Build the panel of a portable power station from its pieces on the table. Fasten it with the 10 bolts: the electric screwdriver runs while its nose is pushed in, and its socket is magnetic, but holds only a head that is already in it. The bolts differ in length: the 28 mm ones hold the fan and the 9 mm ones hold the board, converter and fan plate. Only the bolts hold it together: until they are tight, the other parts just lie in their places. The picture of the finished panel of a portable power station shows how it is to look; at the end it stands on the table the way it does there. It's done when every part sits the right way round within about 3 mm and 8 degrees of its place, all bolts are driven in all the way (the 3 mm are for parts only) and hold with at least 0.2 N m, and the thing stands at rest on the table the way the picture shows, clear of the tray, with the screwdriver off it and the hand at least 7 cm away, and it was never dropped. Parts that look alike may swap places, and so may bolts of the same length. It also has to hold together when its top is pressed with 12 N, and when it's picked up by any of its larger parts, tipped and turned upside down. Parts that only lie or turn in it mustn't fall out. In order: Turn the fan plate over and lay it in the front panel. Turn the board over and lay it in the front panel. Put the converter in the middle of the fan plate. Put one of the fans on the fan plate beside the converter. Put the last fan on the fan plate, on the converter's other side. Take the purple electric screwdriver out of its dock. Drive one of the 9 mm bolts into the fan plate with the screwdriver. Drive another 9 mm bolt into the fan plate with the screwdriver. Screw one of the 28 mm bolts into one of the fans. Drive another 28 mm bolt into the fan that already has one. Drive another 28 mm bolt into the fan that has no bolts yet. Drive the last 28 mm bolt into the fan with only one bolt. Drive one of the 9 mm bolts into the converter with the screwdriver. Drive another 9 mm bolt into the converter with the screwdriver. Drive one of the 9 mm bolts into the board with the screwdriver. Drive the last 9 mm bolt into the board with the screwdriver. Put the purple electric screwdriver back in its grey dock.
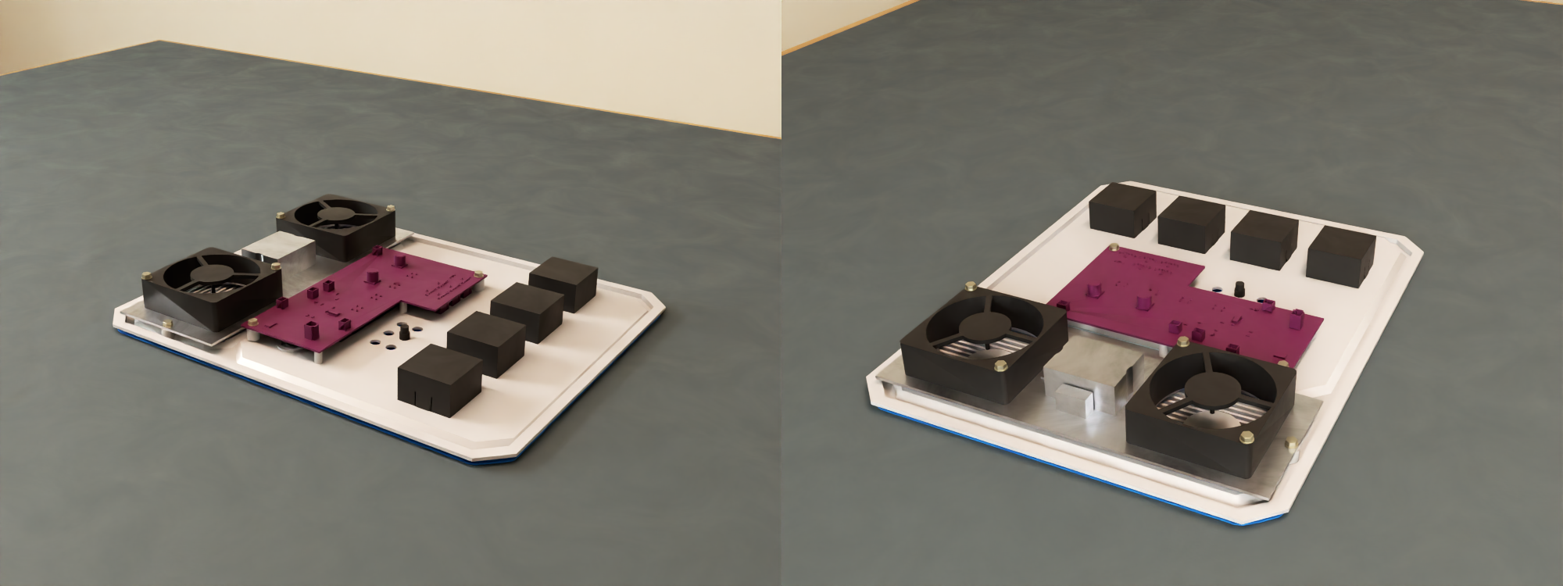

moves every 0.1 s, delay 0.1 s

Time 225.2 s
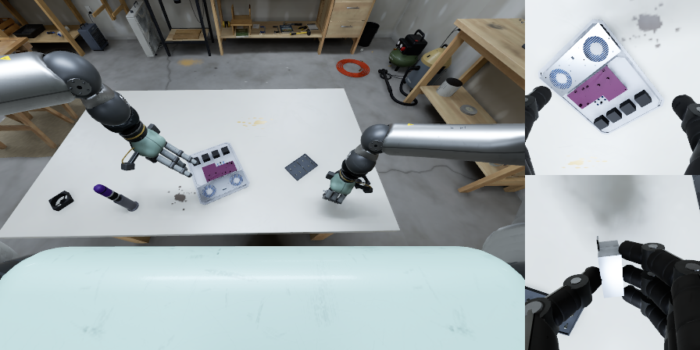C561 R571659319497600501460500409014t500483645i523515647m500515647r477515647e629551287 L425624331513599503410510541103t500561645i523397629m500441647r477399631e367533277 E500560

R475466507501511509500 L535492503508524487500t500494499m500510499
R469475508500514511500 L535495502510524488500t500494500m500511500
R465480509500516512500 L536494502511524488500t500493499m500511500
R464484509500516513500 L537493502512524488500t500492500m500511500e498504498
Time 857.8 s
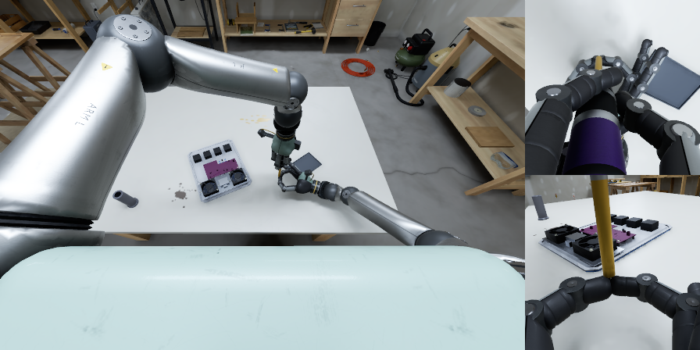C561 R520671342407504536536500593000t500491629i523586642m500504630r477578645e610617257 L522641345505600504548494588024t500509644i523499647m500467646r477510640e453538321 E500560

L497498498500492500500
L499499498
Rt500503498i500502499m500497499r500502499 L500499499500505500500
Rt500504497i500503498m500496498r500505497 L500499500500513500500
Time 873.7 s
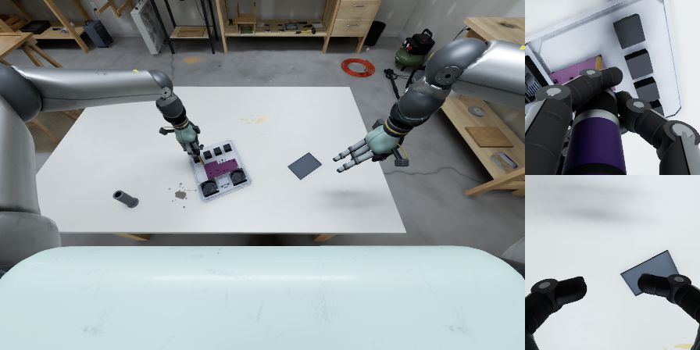C561 R587622328500600499401500485040t500470629i523603629m500528631r477596635e635536275 L430654370503600506502494600024t500509644i523499647m500467646r477510640e395545309 E500560

L500500498
L500500500
L500501500
hold
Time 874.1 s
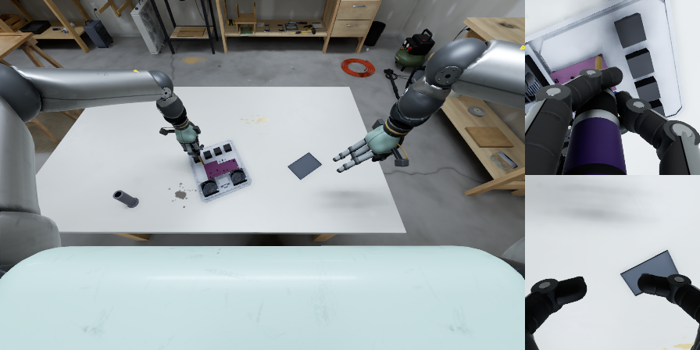C561 R587622328500600499401500485040t500470629i523603629m500528631r477596635e635536276 L430654370503600506502494600024t500508644i523499647m500467646r477510640e396545310 E500560

hold
hold
hold
hold
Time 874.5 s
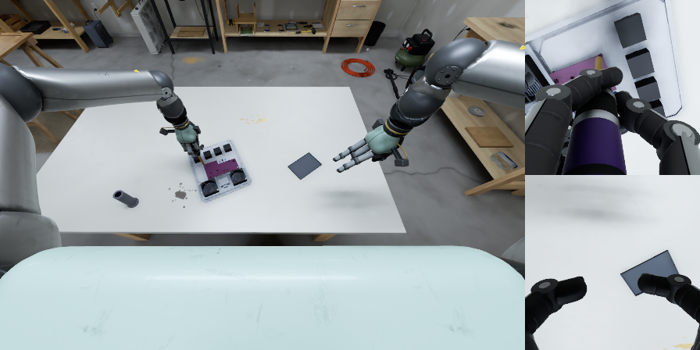C561 R587622328500600499401500485040t500470629i523603629m500528631r477596635e635536276 L430654370503600506502494600024t500508644i523499647m500467646r477510640e396545310 E500560

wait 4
L500497499
L499493499
L499489499
L499486499t500482490
L499486499
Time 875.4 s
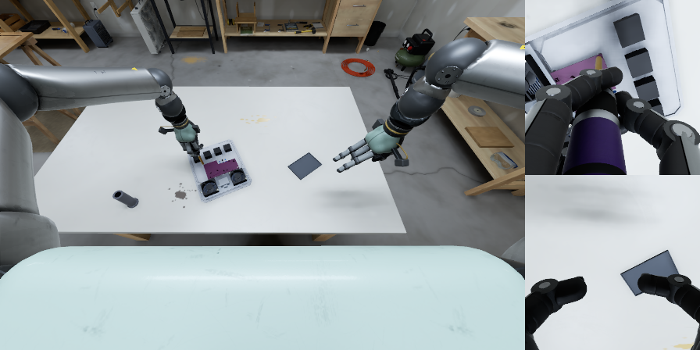C561 R587622328500600499401500485040t500470629i523603629m500528631r477596635e635536275 L430652370503600506502494600024t500508644i523499647m500467646r477510640e395543308 E500560

L499488499
hold
hold
hold
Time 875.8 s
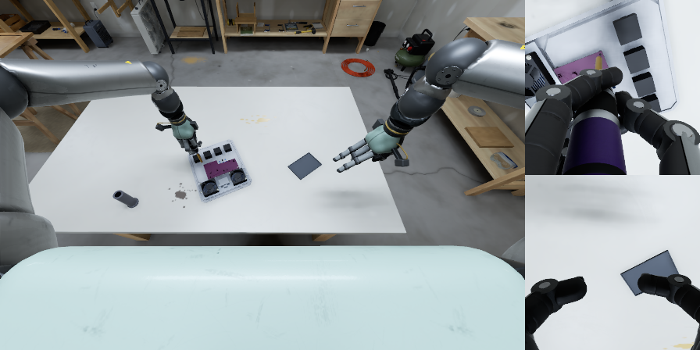C561 R587622328500600499401500485040t500470629i523603629m500528631r477596635e635536276 L430648370503600506502494600024t500508644i523499647m500467646r477510640e394542308 E500560

hold
hold
hold
hold
hold
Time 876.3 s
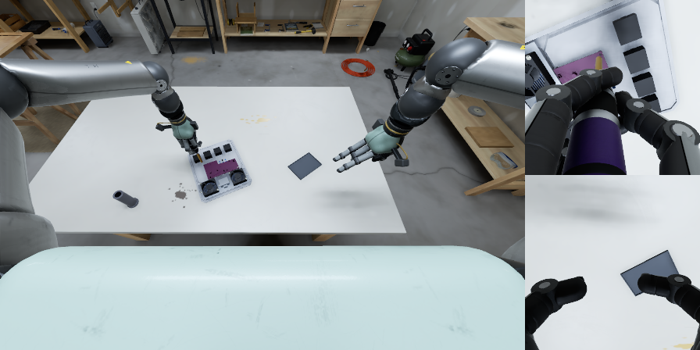C561 R587622328500600499401500485040t500470629i523603629m500528631r477596635e635536275 L430648370503600506502494600024t500508644i523499647m500467646r477510640e394542308 E500560

hold
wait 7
L500499499
L500502499
L501505499501500501500
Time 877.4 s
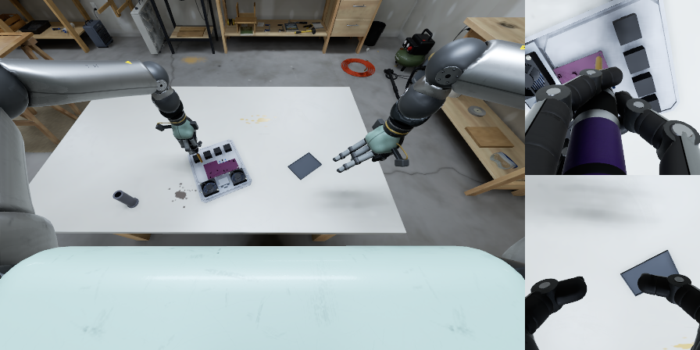C561 R587622328500600499401500485040t500470629i523603629m500528631r477596635e635536275 L430649370503600506502494600024t500508644i523499647m500467646r477510640e394542308 E500560

L501509499
L502510499
L501507499
L500502500
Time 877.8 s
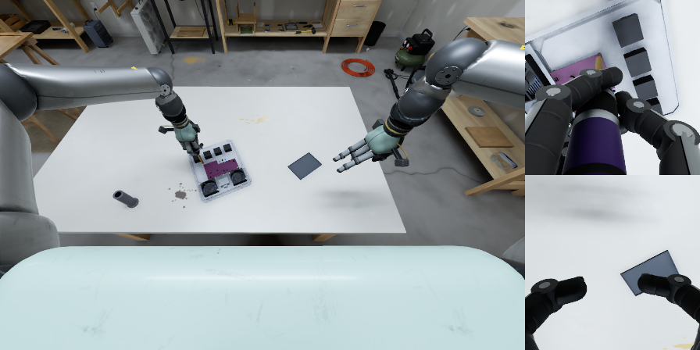C561 R587622328500600499401500485040t500470629i523603629m500528631r477596635e635536275 L430653370502600507502493600024t500508644i523499647m500467646r477510640e395544309 E500560

L500500498
L500500498
hold
L499498500
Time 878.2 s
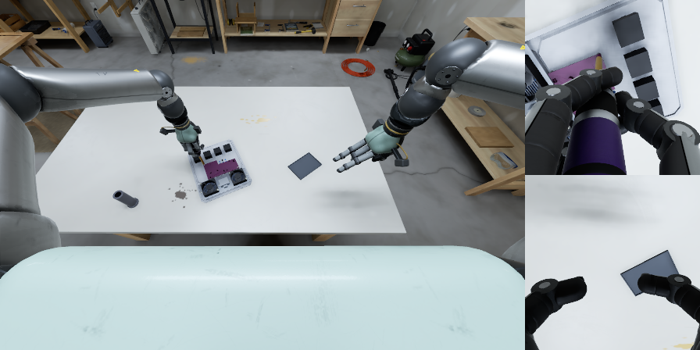C561 R587622328500600499401500485040t500470629i523603629m500528631r477596635e635536275 L430654370502600507502493600024t500508644i523499647m500467646r477510640e396545309 E500560

L498498499
L498499498
L499499497
L501498497
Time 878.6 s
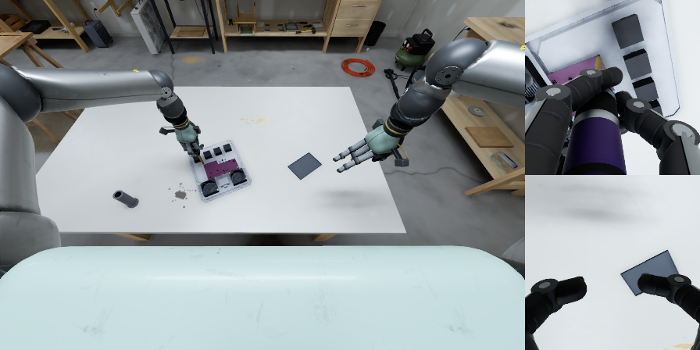C561 R587622328500600499401500485040t500470629i523603629m500528631r477596635e635536275 L430654370502600507502493600024t500508644i523499647m500467646r477510640e395545309 E500560

L502498499e506498504
Re498499502 L502499501
L500499501e505500503
L497499499
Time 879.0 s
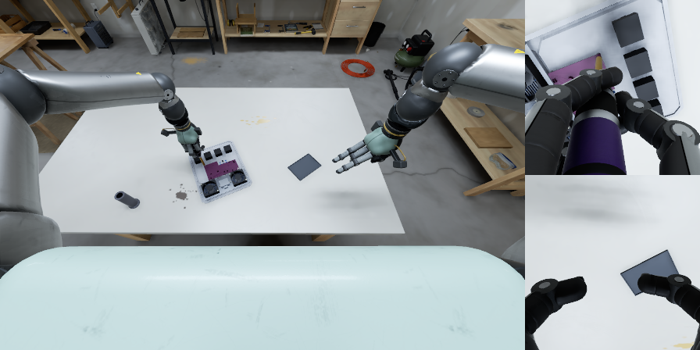C561 R587623328500600499401500485040t500470629i523603629m500528631r477596635e635536276 L431655371502600507502493600024t500508644i523499647m500467646r477510640e396545310 E500560

L497498498
L499501496
L501499497
L503499498
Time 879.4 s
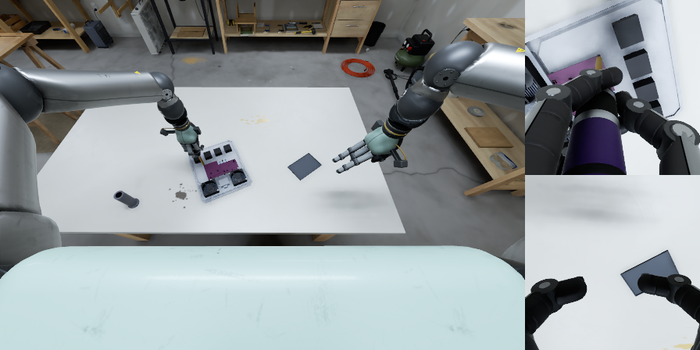C561 R587623328500600499401500485040t500470629i523603629m500528631r477596635e635536276 L430655370502600507502493600024t500508644i523499647m500467646r477510640e396545309 E500560

L502499500
L500499501
L498499500
L497498498
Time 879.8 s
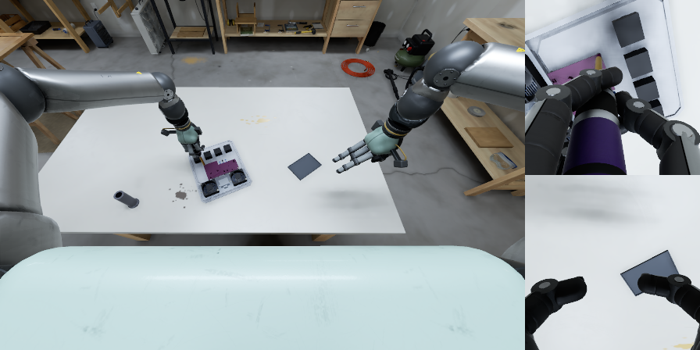C561 R587623328500600499401500485040t500470629i523603629m500528631r477596635e635536276 L430655370502600507502493600024t500508644i523499647m500467646r477510640e396545310 E500560

L498498496
L500498496
L500499498
L500499500
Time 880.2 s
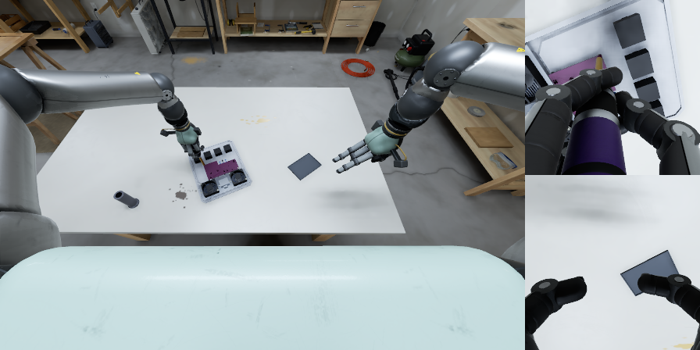C561 R587623328500600499401500485040t500470629i523603629m500528631r477596635e635536276 L430655370502600507502493600024t500508644i523499647m500467646r477510640e395545309 E500560

hold
L500499499
hold
hold
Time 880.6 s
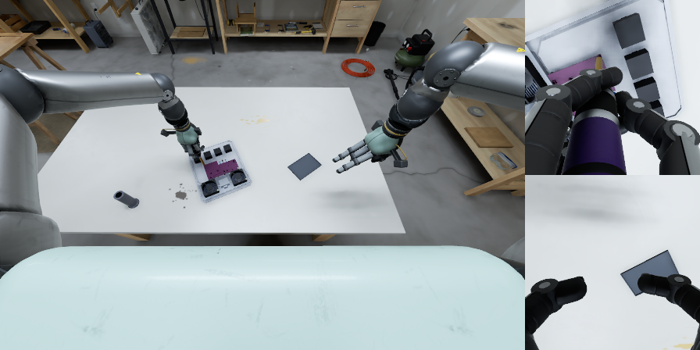C561 R587623328500600499401500485040t500470629i523603629m500528631r477596635e635536276 L430656370502600507502493600024t500508644i523499647m500467646r477510640e396546309 E500560

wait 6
L500500499
L500503499
L500504499
L500505499
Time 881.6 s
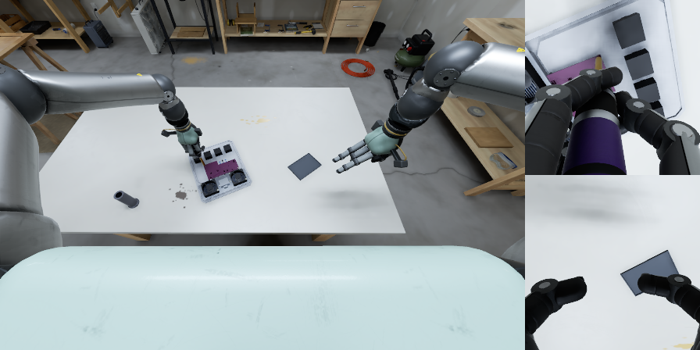C561 R587623328500600499401500485040t500470629i523603629m500528631r477596635e635536276 L430657371502600507502493600024t500508644i523499647m500467646r477510640e396546310 E500560

L499506499
hold
L499504498
hold
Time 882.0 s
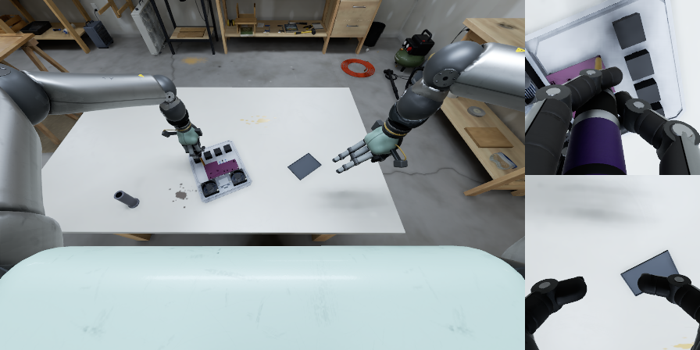C561 R587623328500600499401499485040t500470629i523603629m500528631r477596635e635536276 L430657371502600507502493600024t500508644i523499647m500467646r477510640e396547310 E500560

hold
hold
hold
hold
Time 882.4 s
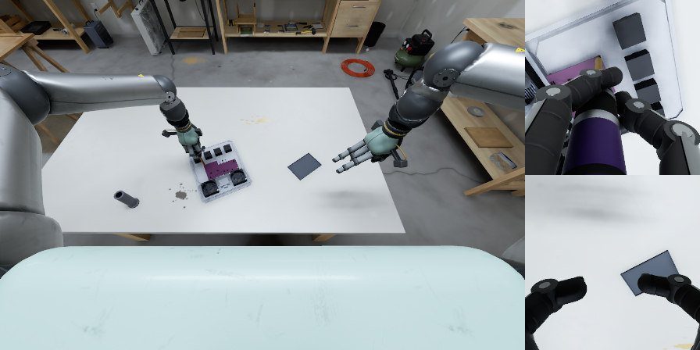C561 R587623328500600499401499485040t500470629i523603629m500528631r477596635e635536276 L430657371502600507502493600024t500508644i523499647m500467646r477510640e396547310 E500560

hold
hold
hold
hold
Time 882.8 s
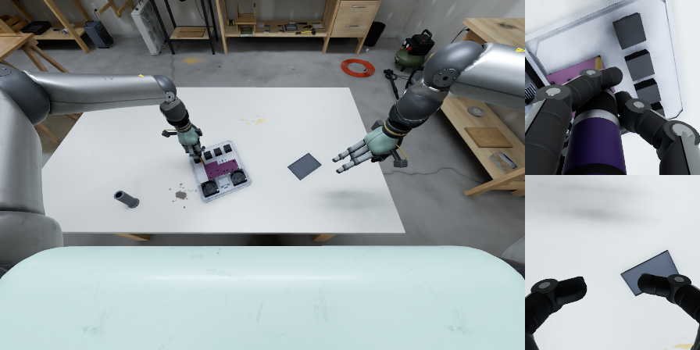C561 R587623328500600499401499485040t500470629i523603629m500528631r477596635e635536276 L430657371502600507502493600024t500508644i523499647m500467646r477510640e396547310 E500560

hold
hold
hold
L499504498
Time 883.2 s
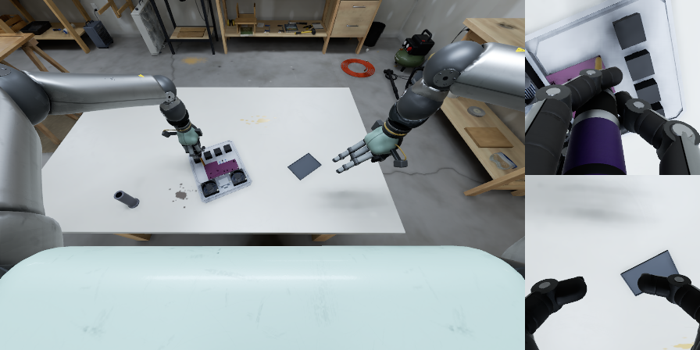C561 R587623328500600499401499485040t500470629i523603629m500528631r477596635e635536276 L430658371502600507502493600024t500508644i523499647m500467646r477510640e396547310 E500560

hold
hold
L499504499
hold
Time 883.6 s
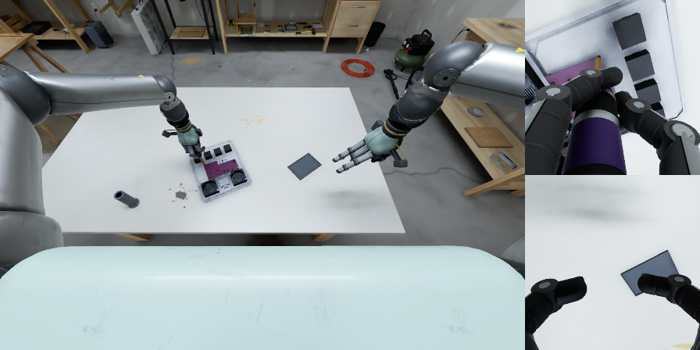C561 R587623328500600499401499485040t500470629i523603629m500528631r477596635e635536276 L430658371502600507502493600024t500508644i523499647m500467646r477510640e397547311 E500560

hold
hold
Lr500500501
hold
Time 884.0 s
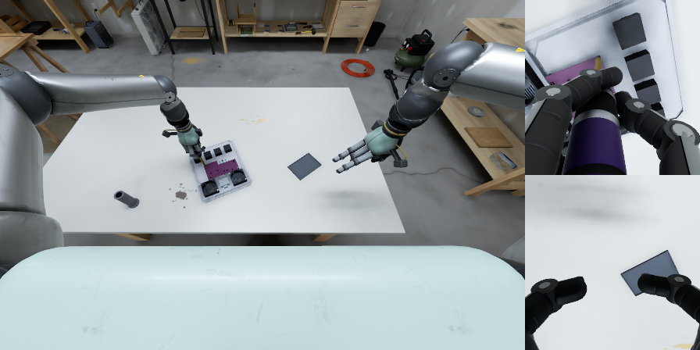C561 R587623328500600499401499485040t500470629i523603629m500528631r477596635e635536276 L430658371502600506502494600024t500508644i523499647m500467646r477510640e397547311 E500560

hold
Lr500501499
hold
L499504498
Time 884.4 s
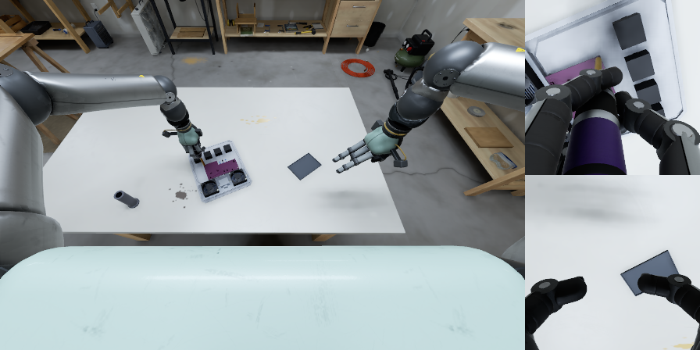C561 R587623328500600499401499485040t500470629i523603629m500528631r477596635e635536276 L430658371502600506502494600024t500508644i523499647m500467646r477510640e397547311 E500560

hold
hold
hold
hold
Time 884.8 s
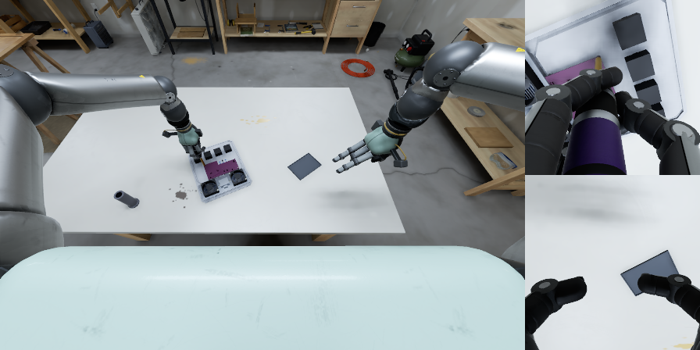C561 R587623328500600499401499485040t500470629i523603629m500528631r477596635e635536276 L430658371502600506502493600024t500508644i523499647m500467646r477510640e397547311 E500560

hold
L499503498500500500500
Lr500499501
hold
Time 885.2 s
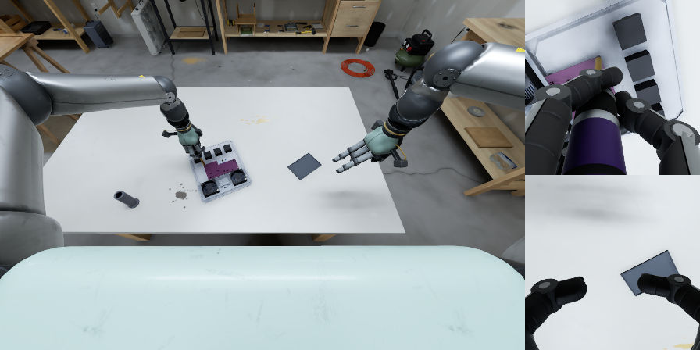C561 R587623328500600499401499485040t500470629i523603629m500528631r477596635e635536276 L430658371502600506502494600024t500508644i523499647m500467646r477510640e397547311 E500560

hold
Lr500501499
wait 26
L499502498
L499500498
L499498498
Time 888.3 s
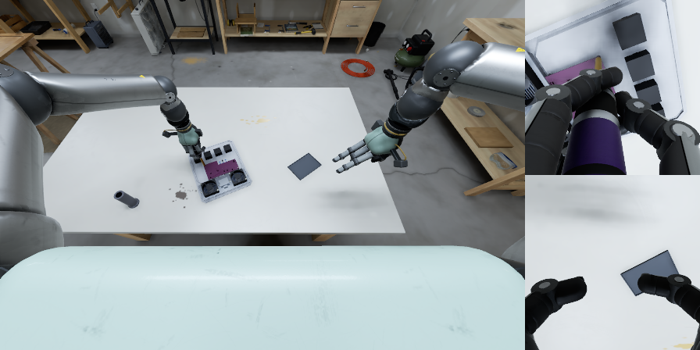C561 R587623328500600499401499485040t500470629i523603629m500528631r477596635e635536276 L430658371502600506502494600024t500508644i523499647m500467646r477510640e397547310 E500560

L499497498
L499496498
L499494498
L500491499
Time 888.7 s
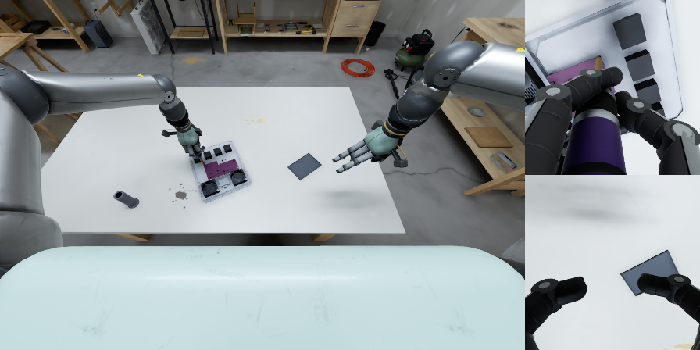C561 R587623328500600499401500485040t500470629i523603629m500528631r477596635e635536275 L430657370502600506502494600024t500508644i523499647m500467646r477510640e396546309 E500560

L500489499
L500488499
L500485499
L500480498
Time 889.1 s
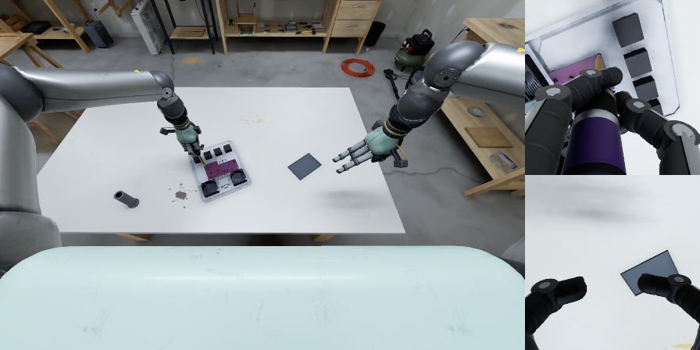C561 R587623328500600499401500485040t500470629i523603629m500528631r477596635e635536276 L430653370502600507502493600024t500508644i523499647m500467646r477510640e395544309 E500560

L501473499
L501469499
L500467498
L498467498
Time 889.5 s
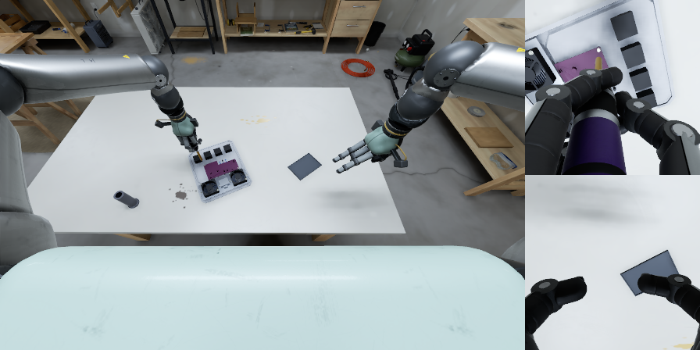C561 R587623328500600499401500485040t500470629i523603629m500528631r477596635e635536276 L431642370502600507502493600024t500508644i523499647m500467646r477510640e393537307 E500560

L498468499
L499473499e502485498
L500480499
L500487499
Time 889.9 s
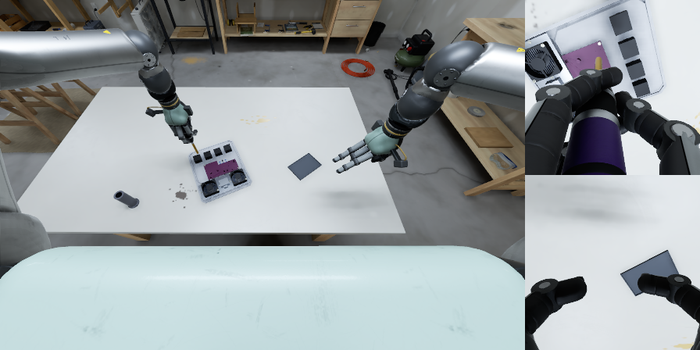C561 R587623328500600499401500485040t500470629i523603629m500528631r477596635e635536276 L430629370502600507502493600024t500508644i523499647m500467646r477510640e393531305 E500560

L500494499
L500497499
hold
hold
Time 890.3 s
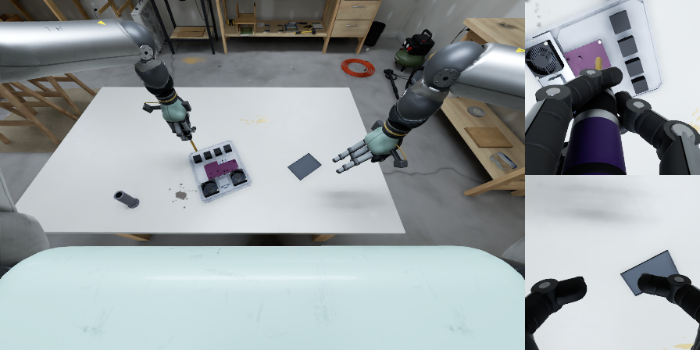C561 R587623328500600499401500485040t500470629i523603629m500528631r477596635e635536276 L430627370502600506502494600024t500508644i523499647m500467646r477510640e393531305 E500560

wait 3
B500503500
B500513500
B501526500
B501539499
